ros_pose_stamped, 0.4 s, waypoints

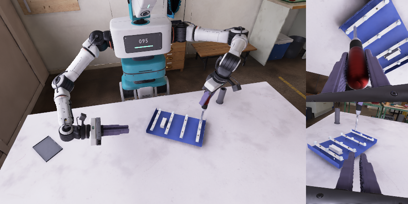R 494 -151 142, -9 96 -26, 100 9 0, 12. L 441 260 204, -23 -13 -96, 51 -86 0, 34. Base. Camera 1037 -87 801, -73 10 -68, 17 98 -4
right_pose: {position: {x: 0.4937, y: -0.1509, z: 0.1424}, orientation: {x: -0.536, y: -0.585, z: -0.411, w: 0.450}}
right_gripper: {position: 0.0116}
left_pose: {position: {x: 0.4412, y: 0.2603, z: 0.2044}, orientation: {x: 0.955, y: 0.264, z: -0.130, w: 0.034}}
left_gripper: {position: 0.0345}
base: {forward: 0.0000, left: 0.0000, turn_left: 0.000}

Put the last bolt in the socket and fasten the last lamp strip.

right_pose: {position: {x: 0.4936, y: -0.1510, z: 0.1425}, orientation: {x: -0.535, y: -0.585, z: -0.411, w: 0.450}}
left_pose: {position: {x: 0.4421, y: 0.2595, z: 0.1990}, orientation: {x: 0.955, y: 0.264, z: -0.130, w: 0.034}}
left_gripper: {position: 0.0245}
base: {forward: -0.0001, left: 0.0000, turn_left: 0.000}
